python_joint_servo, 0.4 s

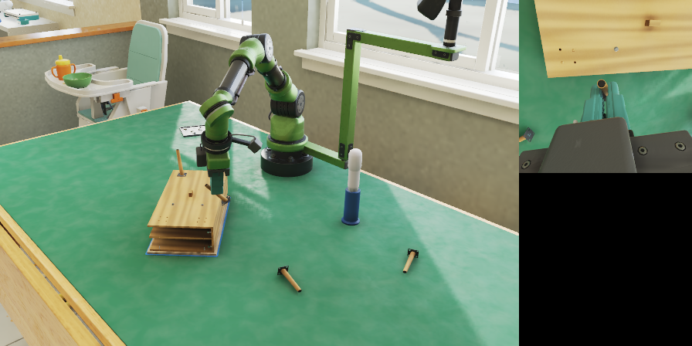R joints -23 43 11 66 -48 104 33, 436 210 146, -13 -23 -96, -49 -83 26, 8. Camera 1105 1139 717, -59 -68 -42, -76 66 0
arm.servo_j([-0.406, 0.746, 0.192, 1.147, -0.831, 1.815, 0.576])
arm.gripper.move(0.008)

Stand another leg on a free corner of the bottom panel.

arm.servo_j([-0.493, 0.742, 0.064, 1.165, -0.987, 1.564, 0.896])
arm.gripper.move(0.000)
